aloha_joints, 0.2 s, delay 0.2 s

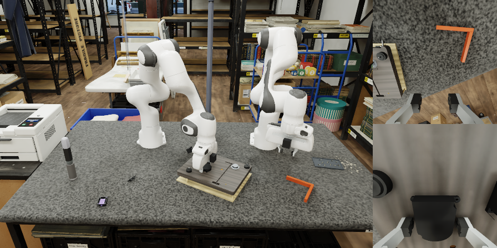R joints 22 20 18 140 -18 22 -4, 412 -31 72, 0 -1 -100, -87 49 -1, 63. L joints -10 -9 14 147 3 42 -29, 499 333 218, 0 0 -100, 50 87 0, 39. Camera 1585 -92 879, -90 -3 -44, -3 100 0
[-0.173, -0.149, 0.239, 2.563, 0.055, 0.727, -0.497, 0.49, 0.391, 0.344, 0.319, 2.440, -0.306, 0.389, -0.076, 0.78]

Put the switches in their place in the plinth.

[-0.173, -0.149, 0.239, 2.563, 0.056, 0.727, -0.498, 0.49, 0.322, 0.203, 0.386, 2.492, -0.171, 0.477, -0.128, 0.75]
